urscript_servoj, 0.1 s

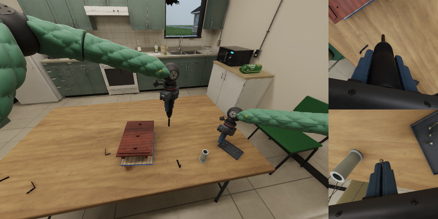R joints 87 79 -110 112 -77 69 19, 576 -471 865, -21 30 -93, 10 -94 -33, 2. L joints 115 13 -113 103 -69 69 121, 682 -136 1108, 0 0 -100, 64 -76 0, 36. Torso joints 727. Base. Camera 150 -20 1501, 79 -13 -60, -16 -99 0
servoj([1.5111, 1.3722, -1.9220, 1.9485, -1.3465, 1.2127, 0.3276]) # right
rq_move(251) # right
servoj([2.0078, 0.2232, -1.9803, 1.7930, -1.2031, 1.1988, 2.1149]) # left
rq_move(171) # left
set_torso([0.727])
set_base([0.000, 0.000, 0.0000])

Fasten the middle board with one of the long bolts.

servoj([1.5853, 1.3040, -1.9955, 1.9118, -1.1654, 1.2141, 0.0406]) # right
rq_move(255) # right
servoj([2.0142, 0.2231, -1.9762, 1.7909, -1.1927, 1.2054, 2.1098]) # left
rq_move(255) # left
set_torso([0.719])
set_base([0.000, 0.000, 0.0004])
